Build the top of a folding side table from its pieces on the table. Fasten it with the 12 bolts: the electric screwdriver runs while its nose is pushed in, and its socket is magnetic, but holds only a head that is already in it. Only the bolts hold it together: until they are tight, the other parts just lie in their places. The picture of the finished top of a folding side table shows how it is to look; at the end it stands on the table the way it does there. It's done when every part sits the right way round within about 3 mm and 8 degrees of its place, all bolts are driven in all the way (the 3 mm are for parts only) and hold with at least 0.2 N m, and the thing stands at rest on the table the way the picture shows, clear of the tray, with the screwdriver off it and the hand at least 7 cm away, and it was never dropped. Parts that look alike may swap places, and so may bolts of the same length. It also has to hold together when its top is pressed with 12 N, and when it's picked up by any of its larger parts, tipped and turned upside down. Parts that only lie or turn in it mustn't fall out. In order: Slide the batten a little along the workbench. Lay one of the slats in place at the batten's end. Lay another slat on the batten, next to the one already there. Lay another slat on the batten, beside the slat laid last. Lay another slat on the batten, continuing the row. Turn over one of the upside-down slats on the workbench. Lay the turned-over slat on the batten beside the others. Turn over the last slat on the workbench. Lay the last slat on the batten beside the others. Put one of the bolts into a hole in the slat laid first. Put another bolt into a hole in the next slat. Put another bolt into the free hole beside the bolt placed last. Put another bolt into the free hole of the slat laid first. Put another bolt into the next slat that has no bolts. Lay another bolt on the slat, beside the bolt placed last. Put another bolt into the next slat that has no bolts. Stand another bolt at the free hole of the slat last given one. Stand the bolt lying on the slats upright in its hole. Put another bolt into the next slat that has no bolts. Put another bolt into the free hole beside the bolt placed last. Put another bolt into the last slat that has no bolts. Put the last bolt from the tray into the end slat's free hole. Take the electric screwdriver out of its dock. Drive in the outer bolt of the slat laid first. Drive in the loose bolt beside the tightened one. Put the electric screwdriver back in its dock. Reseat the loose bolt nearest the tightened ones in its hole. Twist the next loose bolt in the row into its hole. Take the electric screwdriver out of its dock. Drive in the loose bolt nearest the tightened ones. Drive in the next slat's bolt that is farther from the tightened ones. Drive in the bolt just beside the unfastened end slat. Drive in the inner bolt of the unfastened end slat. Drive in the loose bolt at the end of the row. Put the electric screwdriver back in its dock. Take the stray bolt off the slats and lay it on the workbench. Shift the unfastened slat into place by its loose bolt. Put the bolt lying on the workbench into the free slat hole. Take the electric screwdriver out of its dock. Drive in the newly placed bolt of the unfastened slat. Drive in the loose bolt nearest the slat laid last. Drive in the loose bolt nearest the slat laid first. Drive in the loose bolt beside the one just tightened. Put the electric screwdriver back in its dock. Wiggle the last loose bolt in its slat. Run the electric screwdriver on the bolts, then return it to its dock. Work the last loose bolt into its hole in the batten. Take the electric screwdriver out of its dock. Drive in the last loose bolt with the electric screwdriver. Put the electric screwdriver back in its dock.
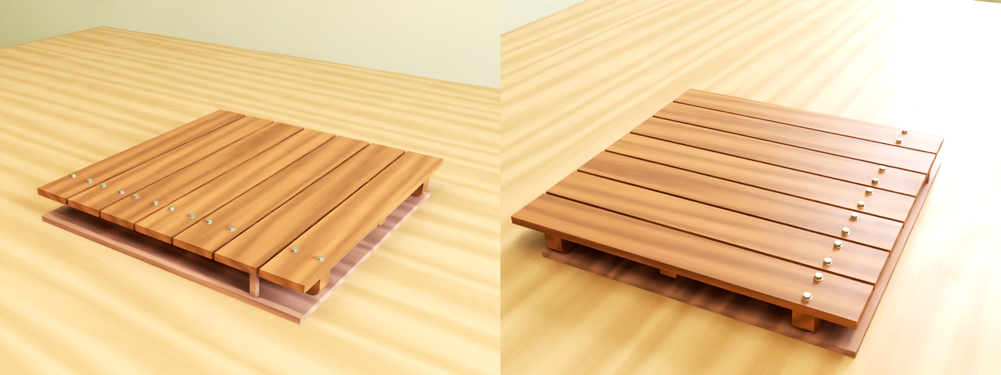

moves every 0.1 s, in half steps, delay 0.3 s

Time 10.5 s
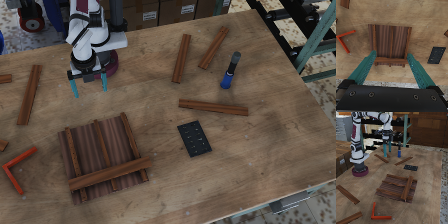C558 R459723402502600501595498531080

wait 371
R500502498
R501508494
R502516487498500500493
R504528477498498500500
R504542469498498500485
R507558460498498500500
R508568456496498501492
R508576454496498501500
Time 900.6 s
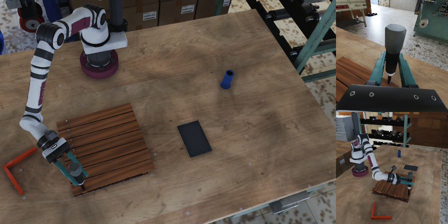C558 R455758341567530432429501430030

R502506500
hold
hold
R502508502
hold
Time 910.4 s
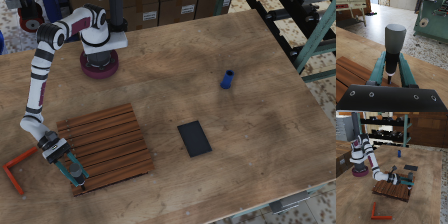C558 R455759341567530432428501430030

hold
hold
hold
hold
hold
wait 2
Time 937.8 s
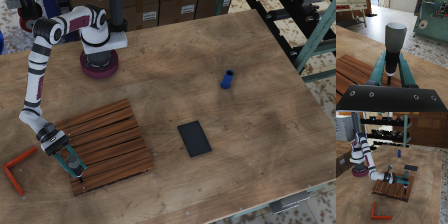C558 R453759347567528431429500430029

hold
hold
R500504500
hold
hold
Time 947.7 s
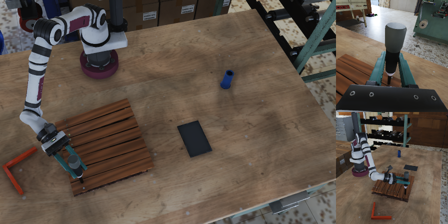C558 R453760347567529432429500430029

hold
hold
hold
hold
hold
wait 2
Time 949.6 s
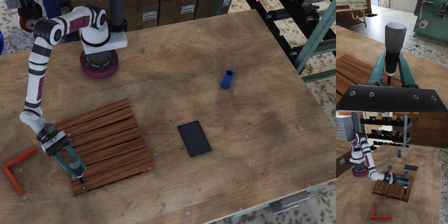C558 R453760347567529432429500430029

hold
hold
hold
hold
hold
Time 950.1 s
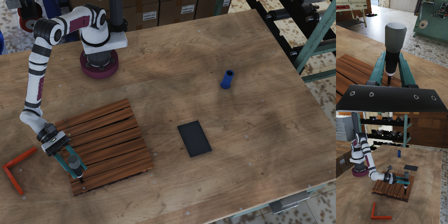C558 R453760347567529432429500430029

hold
hold
hold
hold
hold
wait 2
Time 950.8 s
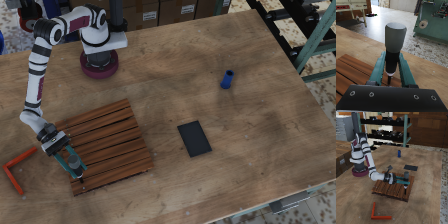C558 R453760347567529432429500430029

hold
hold
hold
hold
hold
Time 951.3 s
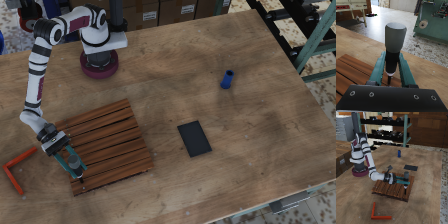C558 R453760347567529432429500430029

hold
hold
hold
hold
hold
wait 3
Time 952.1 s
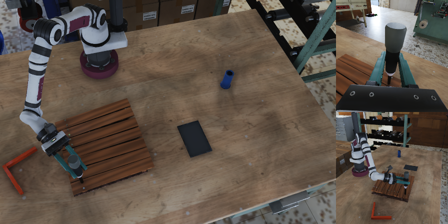C558 R453760347567529432429500430029

hold
hold
hold
hold
hold
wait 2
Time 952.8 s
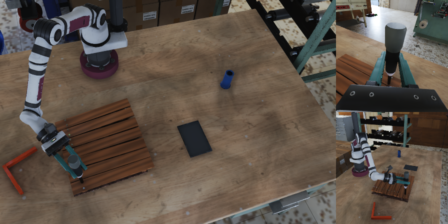C558 R453760347567529432429500430029

hold
hold
hold
hold
hold
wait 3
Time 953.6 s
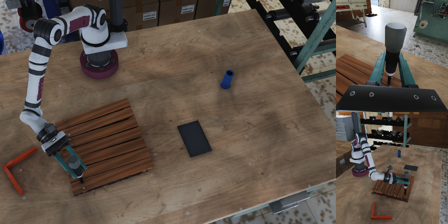C558 R453760347567529432429500430029

hold
hold
hold
hold
hold
hold
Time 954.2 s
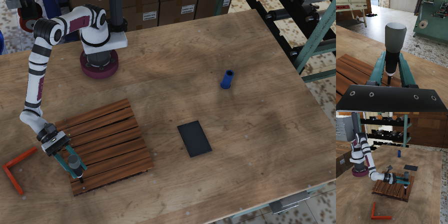C558 R453760347567529432429500430029

hold
hold
hold
hold
hold
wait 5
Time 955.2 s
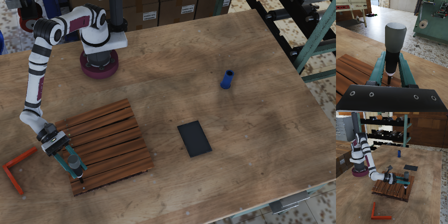C558 R453760347567529432429500430029

hold
hold
hold
hold
hold
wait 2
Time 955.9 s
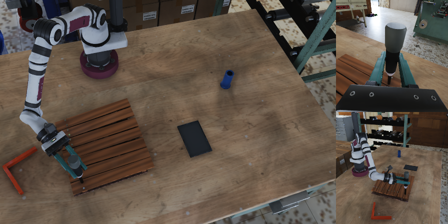C558 R453760347567529432429500430029

hold
hold
hold
hold
hold
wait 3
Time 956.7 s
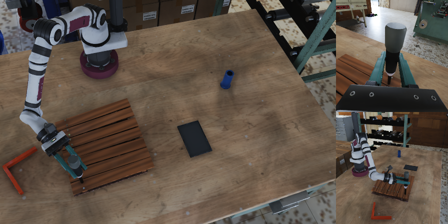C558 R453760347567529432429500430029

hold
hold
hold
hold
hold
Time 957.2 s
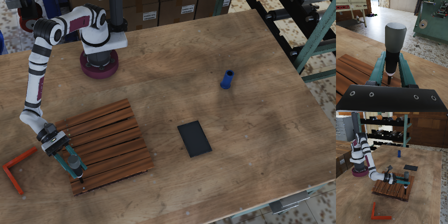C558 R453760347567529432429500430029

hold
hold
hold
hold
hold
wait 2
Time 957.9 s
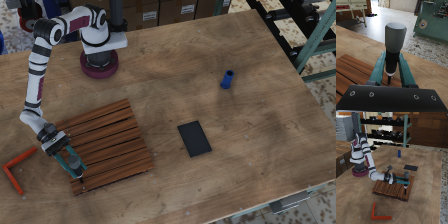C558 R453760347567529432429500430029

hold
hold
hold
hold
hold
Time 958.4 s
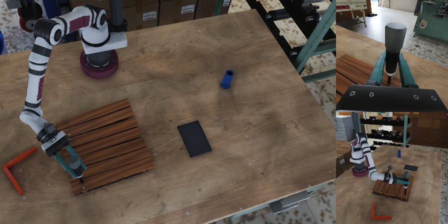C558 R453760347567529432429500430029

hold
hold
hold
hold
hold
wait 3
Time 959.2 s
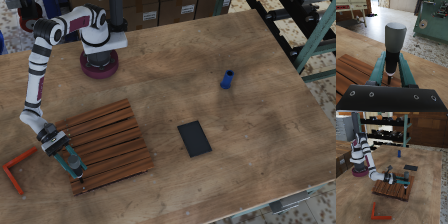C558 R453760347567529432429500430029

hold
hold
hold
hold
hold
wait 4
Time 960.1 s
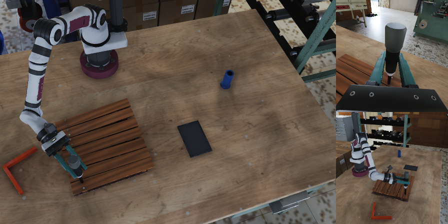C558 R453760347567529432429500430029

hold
hold
hold
hold
hold
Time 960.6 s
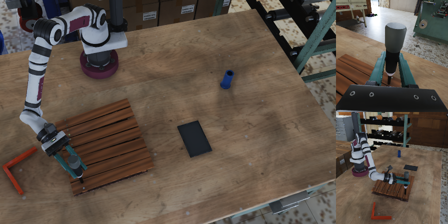C558 R453760347567529432429500430029

hold
hold
hold
hold
hold
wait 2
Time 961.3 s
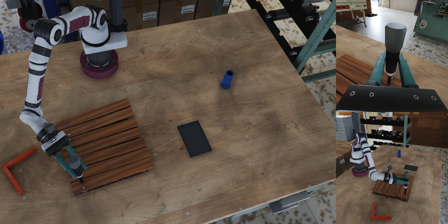C558 R453760347567529432429500430029

hold
hold
hold
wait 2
R500504500
R500500500
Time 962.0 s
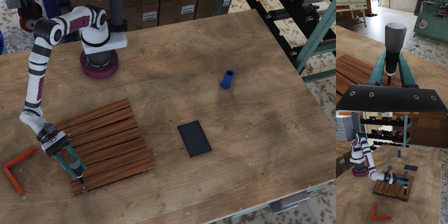C558 R453760347567529432429500430029

R500498500
R500498500
R500498500500498500500
R500498502500492500500
R500498502500492500500
R500496500500496500500
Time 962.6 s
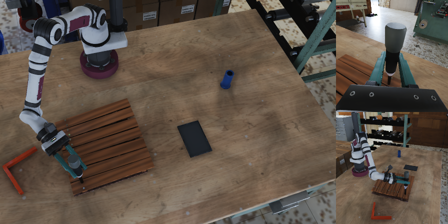C558 R453759347567529432429500429029

R500494500
hold
hold
hold
hold
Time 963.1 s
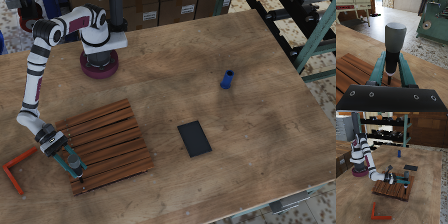C558 R454758348570529435432500427029

hold
hold
hold
hold
hold
R500496500
R500494500
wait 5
